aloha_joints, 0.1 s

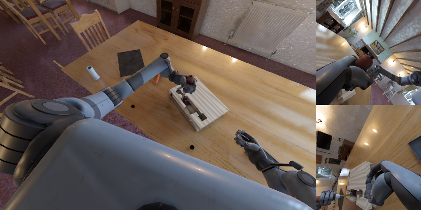R joints -49 53 11 124 132 -29 27, 359 -287 121, 36 93 1, 77 -29 -57, 0, tips 18 39 107, 24 50 109, 6 43 72, -13 41 64. L joints 32 24 -28 77 128 -89 5, 440 -22 215, -91 -42 4, -42 91 -3, 0, tips 38 -59 105, 24 -37 71, 6 -36 70, -12 -32 65. Torso joints 672. Base. Head 21 62. Camera 110 23 648, 44 17 -88, 36 -93 0
[0.566, 0.414, -0.492, 1.342, 2.241, -1.554, 0.086, 0.00, 0.038, -0.059, 0.105, 0.024, -0.037, 0.071, 0.006, -0.036, 0.070, -0.012, -0.032, 0.065, -0.857, 0.926, 0.186, 2.163, 2.300, -0.500, 0.471, 0.00, 0.018, 0.039, 0.107, 0.024, 0.050, 0.109, 0.006, 0.043, 0.072, -0.013, 0.041, 0.064, 0.672, 0.000, 0.000, 0.000, 0.366, 1.086]

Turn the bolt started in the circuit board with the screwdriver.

[0.567, 0.415, -0.493, 1.344, 2.237, -1.553, 0.083, 0.00, 0.036, -0.064, 0.102, 0.024, -0.044, 0.056, 0.007, -0.046, 0.058, -0.012, -0.043, 0.052, -0.858, 0.925, 0.186, 2.164, 2.300, -0.500, 0.471, 0.00, 0.018, 0.040, 0.107, 0.024, 0.050, 0.108, 0.006, 0.043, 0.072, -0.013, 0.041, 0.064, 0.672, 0.000, 0.000, 0.000, 0.366, 1.086]
